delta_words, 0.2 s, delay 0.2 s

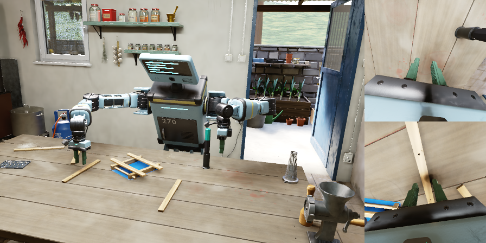R -535 629 1432, 0 100 0, -94 0 33, 36. L 219 518 1377, 0 100 0, 24 0 97, 30. Base. Camera 691, 1 26 97, 100 -3 0

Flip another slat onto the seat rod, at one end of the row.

R left 7 down 34 near 20 L down 1
